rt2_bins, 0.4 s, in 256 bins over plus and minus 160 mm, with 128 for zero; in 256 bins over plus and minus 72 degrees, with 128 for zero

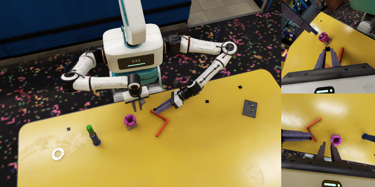R 365 -34 182, 0 1 -100, 13 -99 -1, 22. L 355 81 98, 9 -82 -56, -85 23 -47, 20. Base. Camera 1045 -69 1379, -54 5 -84, 16 99 -5

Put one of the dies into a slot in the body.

0 128 128 128 128 128 128 211 132 85 142 91 159 137 220 128 128 128
